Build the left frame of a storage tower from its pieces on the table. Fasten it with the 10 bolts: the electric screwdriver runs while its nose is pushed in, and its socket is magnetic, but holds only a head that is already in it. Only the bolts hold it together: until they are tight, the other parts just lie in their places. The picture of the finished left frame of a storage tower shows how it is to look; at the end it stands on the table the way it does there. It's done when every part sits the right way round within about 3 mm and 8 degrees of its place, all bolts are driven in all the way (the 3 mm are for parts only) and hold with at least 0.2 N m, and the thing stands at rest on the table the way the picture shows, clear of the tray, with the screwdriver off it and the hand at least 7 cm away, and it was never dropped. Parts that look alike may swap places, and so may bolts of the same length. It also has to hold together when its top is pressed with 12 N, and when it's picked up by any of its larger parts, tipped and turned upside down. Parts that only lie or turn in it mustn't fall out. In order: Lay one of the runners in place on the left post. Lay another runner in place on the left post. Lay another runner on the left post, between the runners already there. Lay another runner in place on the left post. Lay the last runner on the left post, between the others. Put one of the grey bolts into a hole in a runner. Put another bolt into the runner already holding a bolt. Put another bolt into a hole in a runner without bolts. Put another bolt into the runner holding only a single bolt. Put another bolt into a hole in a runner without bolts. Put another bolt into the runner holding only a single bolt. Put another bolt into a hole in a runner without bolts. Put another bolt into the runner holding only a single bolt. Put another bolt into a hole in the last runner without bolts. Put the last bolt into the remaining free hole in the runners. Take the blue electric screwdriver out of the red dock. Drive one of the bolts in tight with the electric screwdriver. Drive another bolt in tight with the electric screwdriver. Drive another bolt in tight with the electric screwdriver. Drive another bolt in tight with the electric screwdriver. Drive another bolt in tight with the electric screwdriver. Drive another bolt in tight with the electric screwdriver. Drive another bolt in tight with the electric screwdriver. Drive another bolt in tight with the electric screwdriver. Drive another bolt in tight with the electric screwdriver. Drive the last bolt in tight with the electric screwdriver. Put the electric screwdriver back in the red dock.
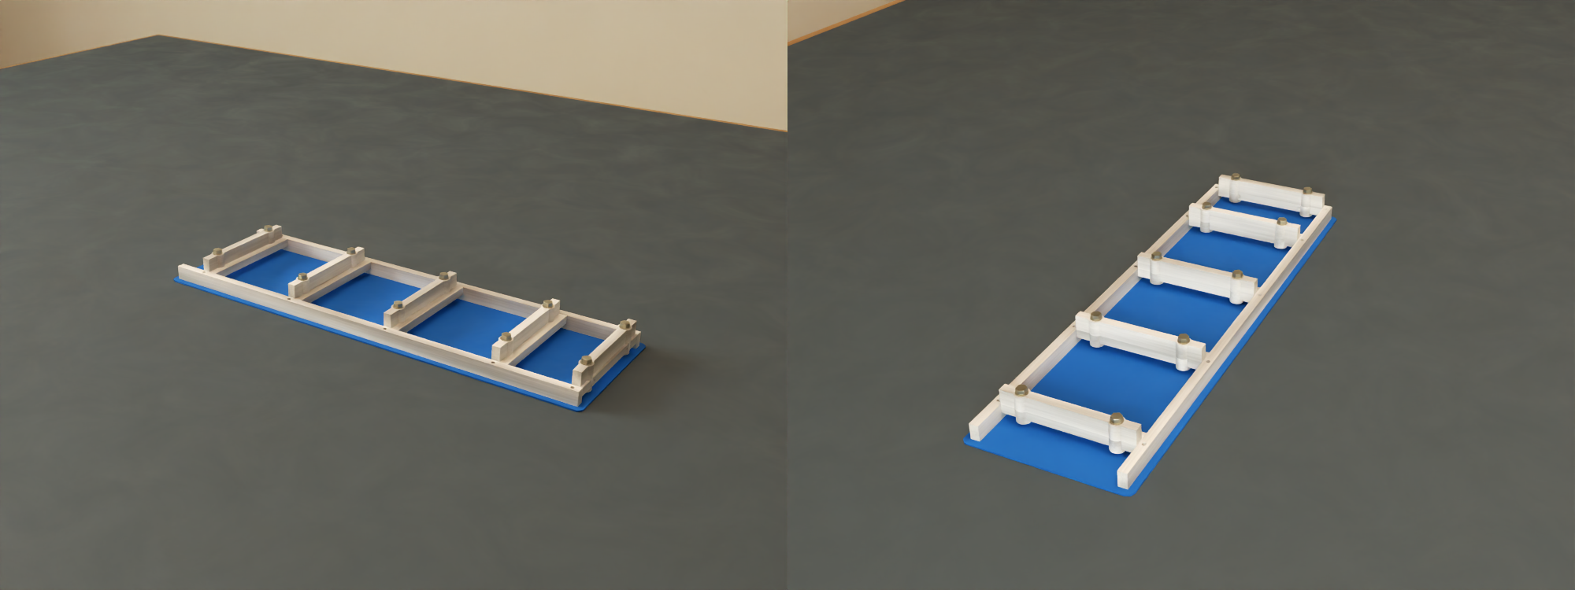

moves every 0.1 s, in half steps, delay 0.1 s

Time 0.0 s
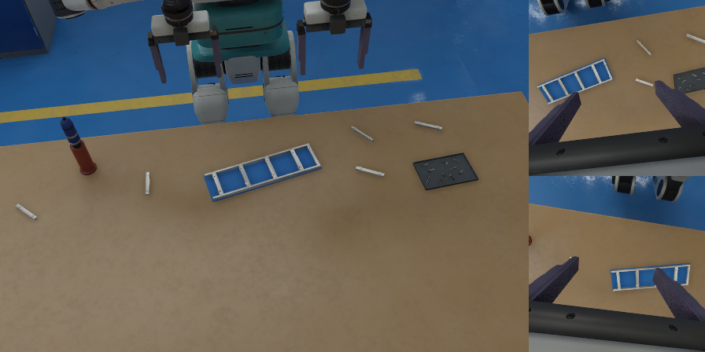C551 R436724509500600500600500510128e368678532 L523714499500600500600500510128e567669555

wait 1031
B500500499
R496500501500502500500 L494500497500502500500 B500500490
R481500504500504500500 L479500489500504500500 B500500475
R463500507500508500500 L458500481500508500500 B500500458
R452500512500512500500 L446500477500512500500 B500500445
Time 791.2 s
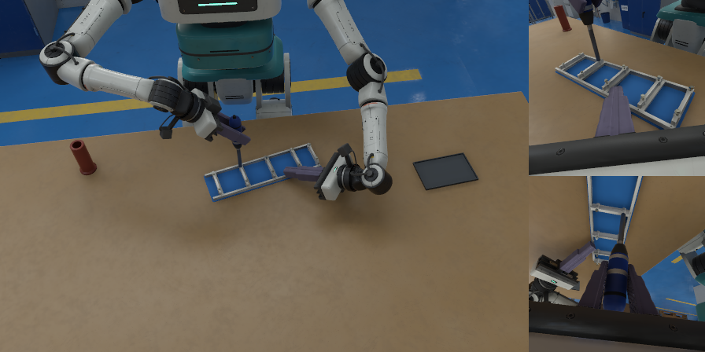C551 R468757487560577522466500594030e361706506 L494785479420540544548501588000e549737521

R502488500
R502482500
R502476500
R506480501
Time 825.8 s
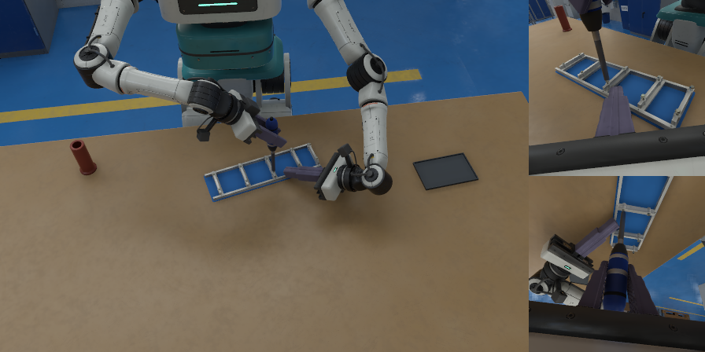C551 R491753481559577522465500594030e383704499 L494785479420540544548500588000e549737521

R500502498
hold
hold
R502500500
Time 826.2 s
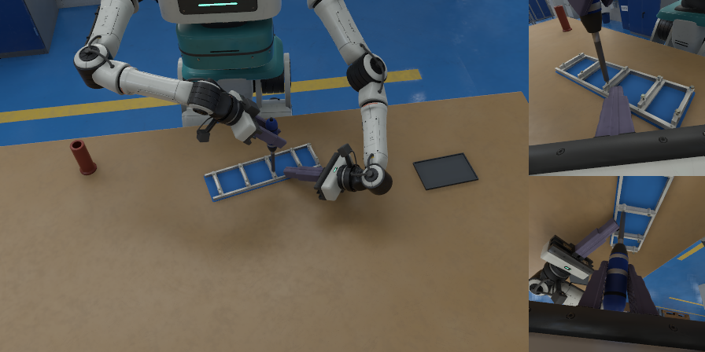C551 R491754481559577522465500594030e383704499 L494785479420540544548500588000e549737521

hold
R500500500
R498500500
hold
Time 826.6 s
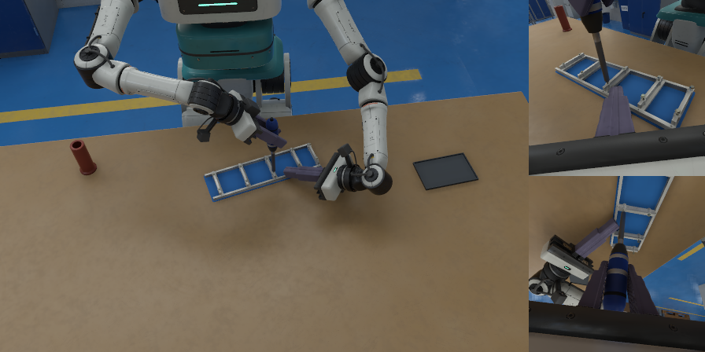C551 R491754481560577522466500594030e383704499 L494785479420540544548500588000e549737521

R500502500
hold
hold
R500504500
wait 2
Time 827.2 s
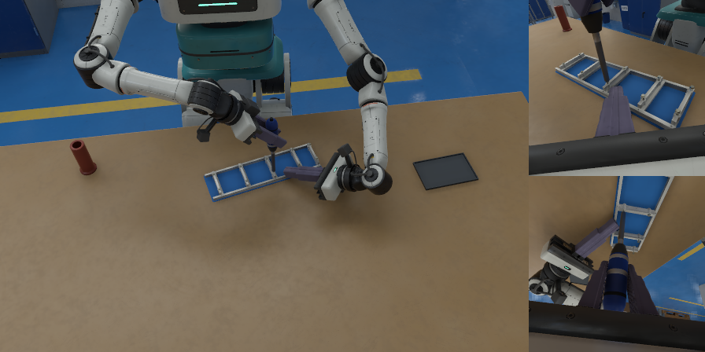C551 R491754481560577522466500594030e383704499 L494785479420540544548500588000e549737521

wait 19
R500504498
hold
R500506496
R500508498
R500508498
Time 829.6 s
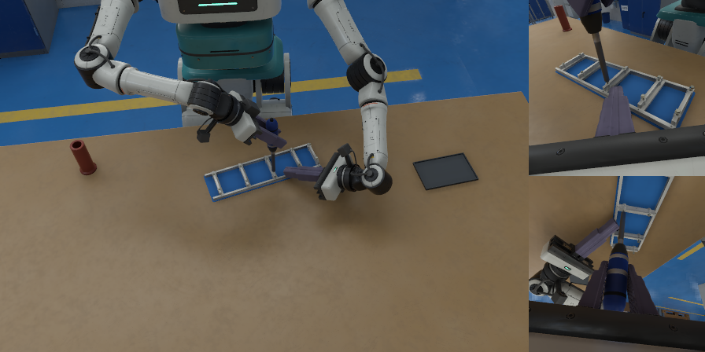C551 R491754481559577522465499594030e384704499 L494785479420540544548500588000e549737521

hold
R500508500
hold
R500510500
hold
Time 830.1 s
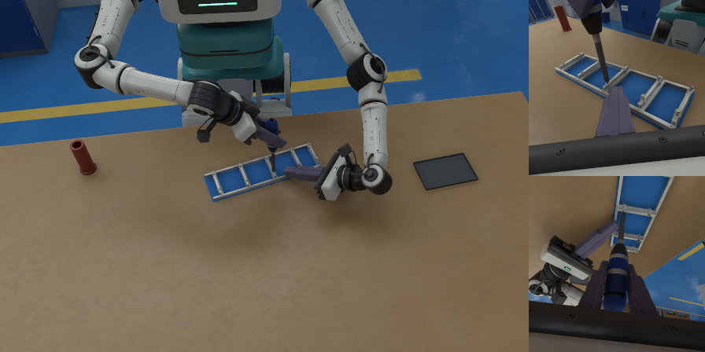C551 R491754481560577522466500594030e384704499 L494785479420540544548500588000e549737521

R498512498
R498510500
R498510500
hold
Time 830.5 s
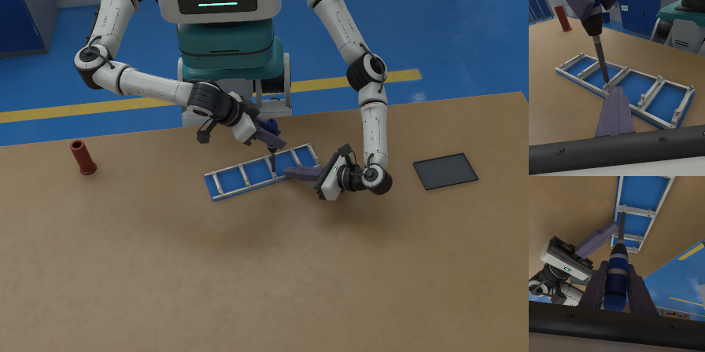C551 R491755481560577522465500594030e383705499 L494785479420540544548500588000e549737521

hold
R500510500
R500512498
hold
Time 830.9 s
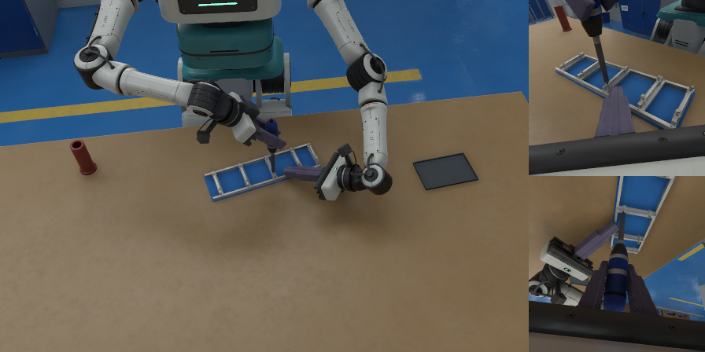C551 R491755481560577522465500594030e383705499 L494785479420540544548500588000e549737521

R500512500
R500510500
R498510500
hold
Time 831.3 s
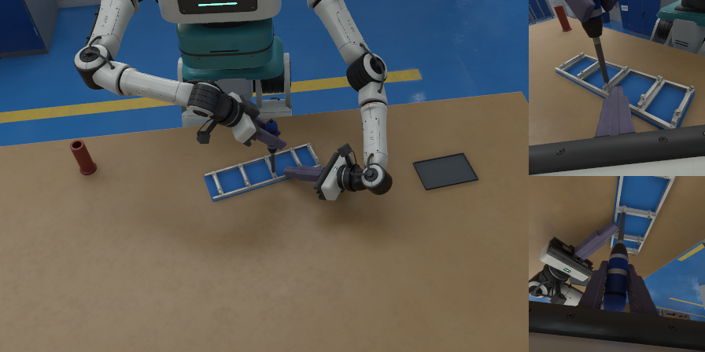C551 R491755481560577522465500594030e383705499 L494785479420540544548500588000e549737521

hold
hold
hold
hold
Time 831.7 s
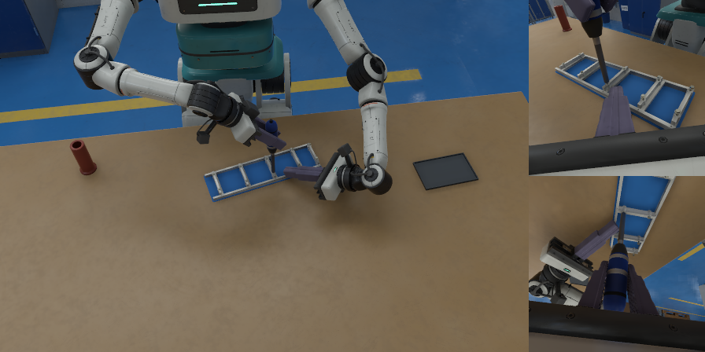C551 R491755481560577522465500594030e383705499 L494785479420540544548500588000e549737521

R500510498
R500512498
hold
hold
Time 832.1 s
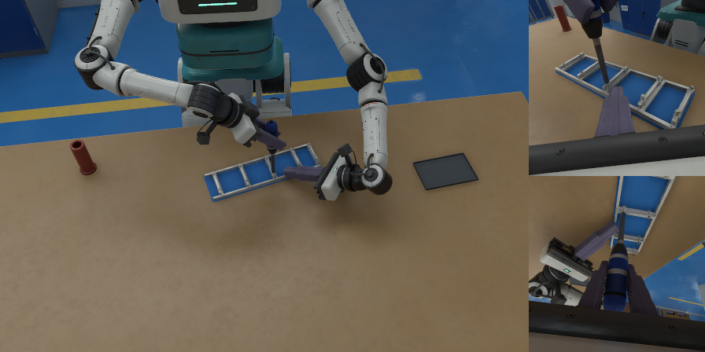C551 R491755481560577522465500594030e384705499 L494785479420540544548500588000e549737521

R500510502
hold
R498510500
hold
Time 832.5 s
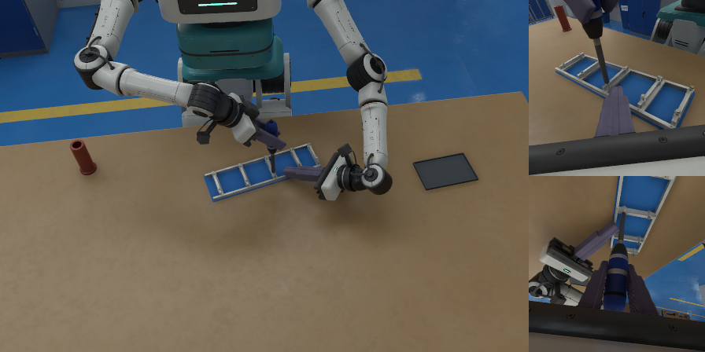C551 R491756481560577522465500594030e383705499 L494785479420540544548500588000e549737521

R498512500
R500512500
R500512500
hold
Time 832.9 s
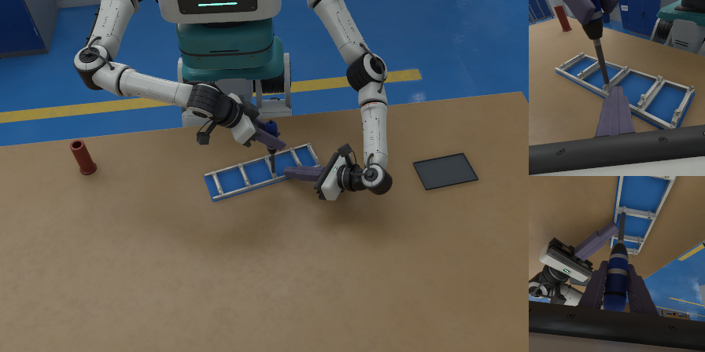C551 R490756481560577522466500594030e383705500 L494785479420540544548500588000e549737521

hold
hold
hold
R498512498
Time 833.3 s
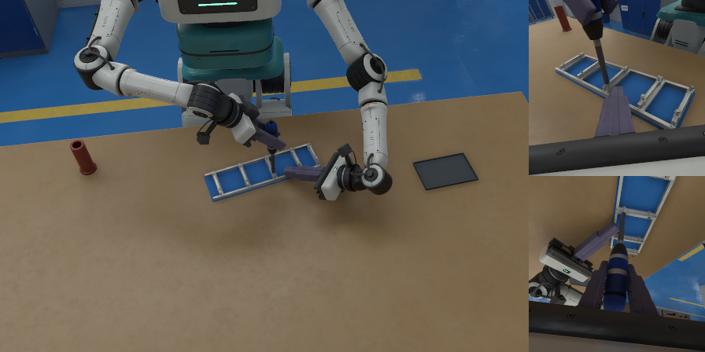C551 R491756481560577522465500594030e383705499 L494785479420540544548500588000e549737521

hold
hold
R500512500
hold
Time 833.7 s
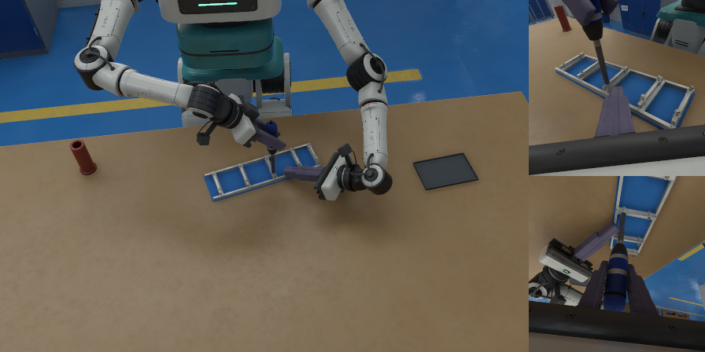C551 R491756481560577522465500594030e383706500 L494785479420540544548500588000e549737521

R500512500
R502512500
hold
hold
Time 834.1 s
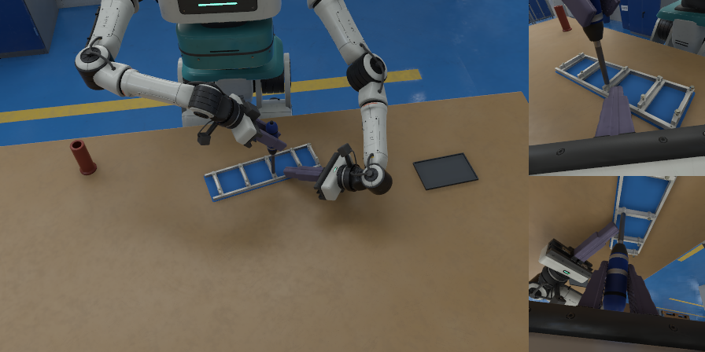C551 R491756481559577522465500594030e384705499 L494785479420540544548500588000e549737521

hold
hold
hold
R500512500
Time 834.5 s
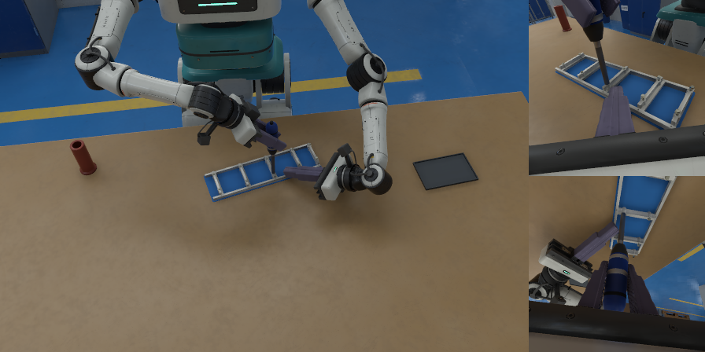C551 R491756481559578522465500594030e384705499 L494785479420540544548500588000e549737521

hold
R500512500
hold
hold
R500512500
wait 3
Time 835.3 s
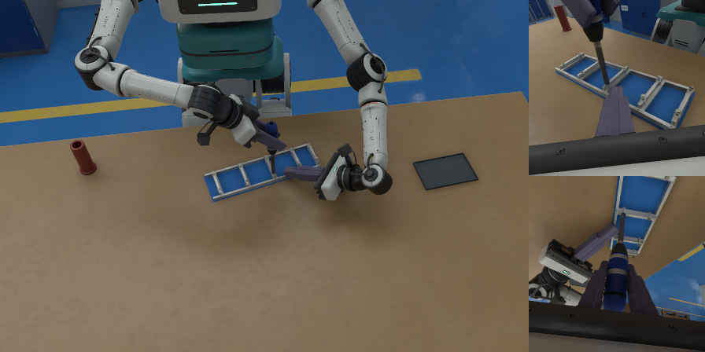C551 R491757481560577522465500594030e383706499 L494785479420540544548500588000e549737521

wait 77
R500508500
R500500500
R500490500
R500482500
R502476500
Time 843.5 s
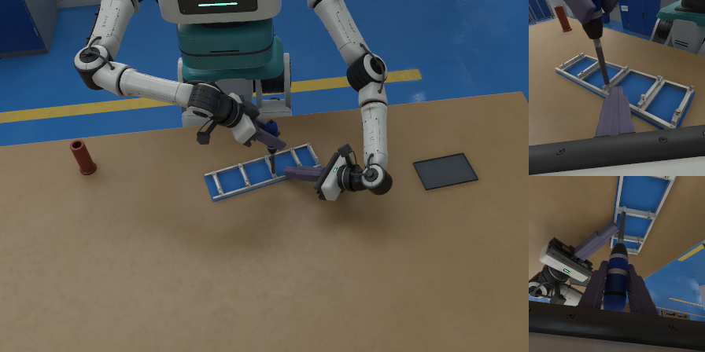C551 R491755481560577522465500594030e383705499 L494785479419540544548500588000e549737521

R504478500
R516488504
R531492510
R552494519
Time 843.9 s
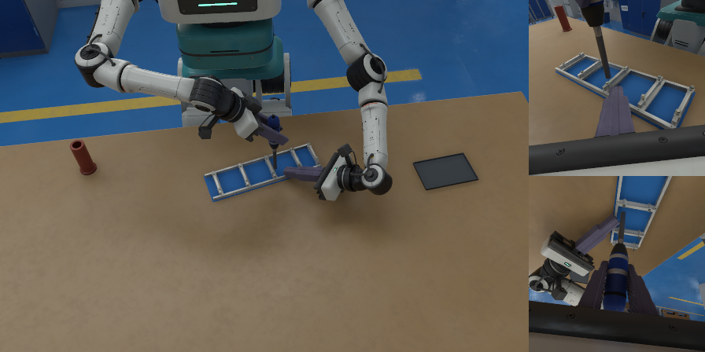C551 R493751482559577522465499594030e385703499 L494785479420540544548500588000e549737521

R565496524
R562500522
R548502516
R527506509
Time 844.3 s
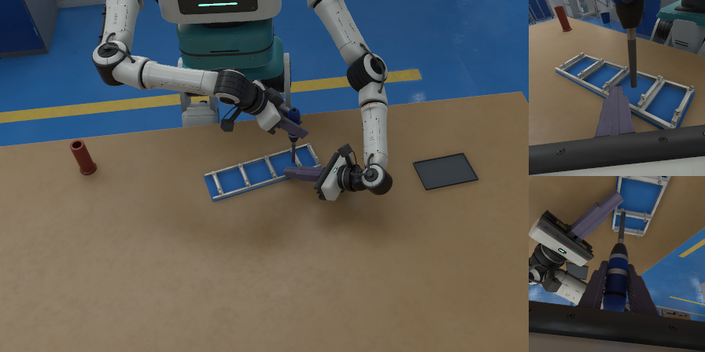C551 R506751486559578522465499594030e395702499 L494785479420540544548500588000e549737521

R512508503
R502506500
R500504500
R500504500
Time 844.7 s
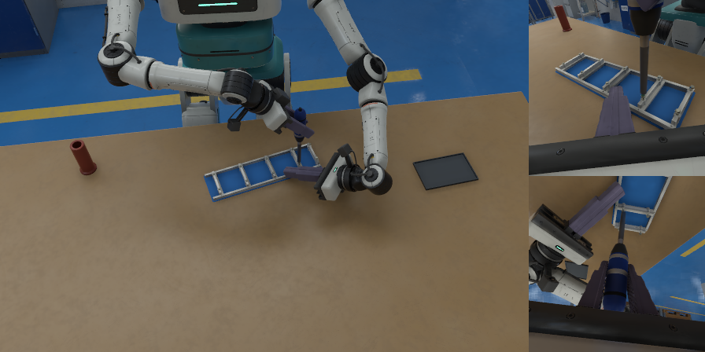C551 R508752487559577522466500594030e398702499 L494785479420540544548500588000e549737521

R500504498
hold
R500502500
R500502500
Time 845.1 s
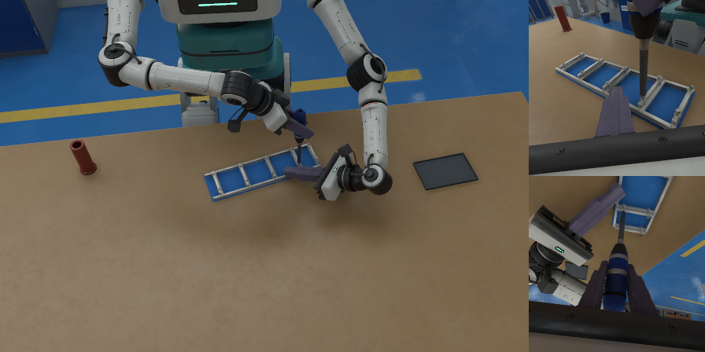C551 R509753487559577522466500594030e398703499 L494785479420540544548500588000e549737521

hold
R500500500
hold
R500502500
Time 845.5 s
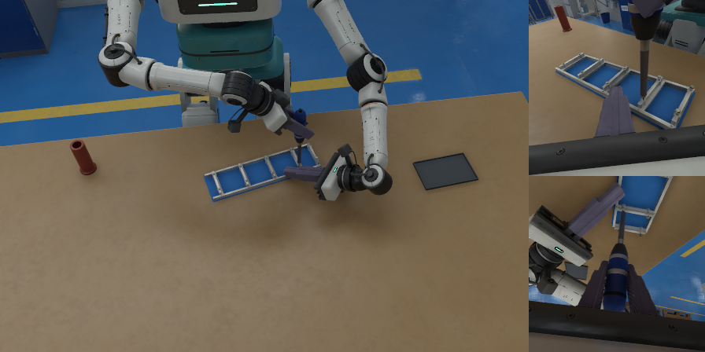C551 R509753487559577522466500594030e398703499 L494785479420540544548500588000e549737521

R498502500
hold
R498502498
R500502498
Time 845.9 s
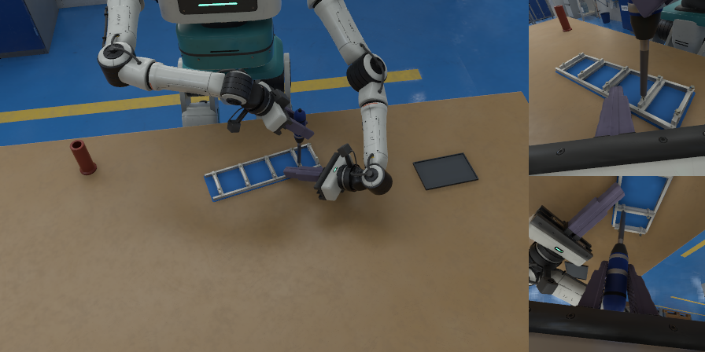C551 R508753487560577522466500594030e398703499 L494785479420540544548500588000e549737521

R502502498
R504502499
hold
R500504500
